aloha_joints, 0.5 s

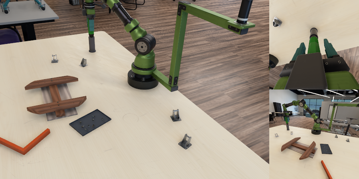R joints 52 44 -45 71 3 93 -115, 110 -500 165, 2 0 -100, -16 -99 0, 66. Camera 602 977 674, -42 -74 -54, -88 47 3
[0.910, 0.761, -0.794, 1.234, 0.058, 1.623, -2.001, 0.71]

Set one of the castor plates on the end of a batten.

[0.897, 0.775, -0.786, 1.143, 0.018, 1.708, -1.970, 0.71]
